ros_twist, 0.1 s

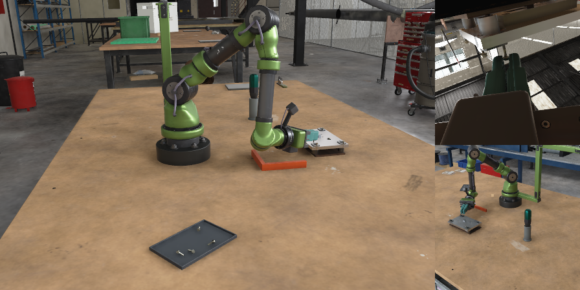R 394 -69 825, 86 49 -16, -50 87 0, 6. Camera -70 -1216 1199, 14 94 -32, 99 -15 -2

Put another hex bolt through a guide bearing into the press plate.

twist: {linear: {x: 0.005, y: 0.009, z: -0.010}, angular: {x: 0.00, y: 0.00, z: 0.00}}
gripper: {position: 0.004}
